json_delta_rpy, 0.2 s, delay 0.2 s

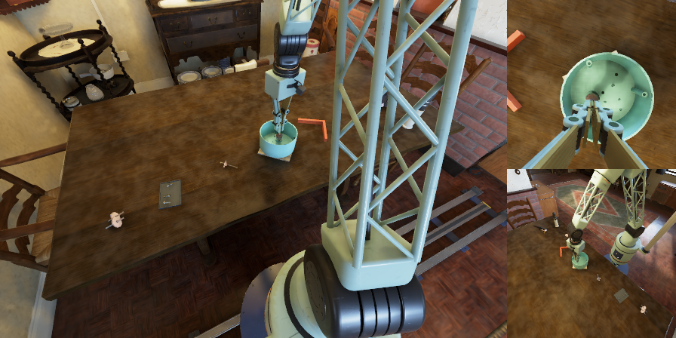R 628 -198 91, 0 -1 -100, -21 98 -1, 3. Base. Camera 48 180 670, 56 -25 -79, -41 -91 0

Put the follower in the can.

{"arm": {"position": {"x": -0.2, "y": 0.1, "z": -4.7}, "grip": 0.00}}
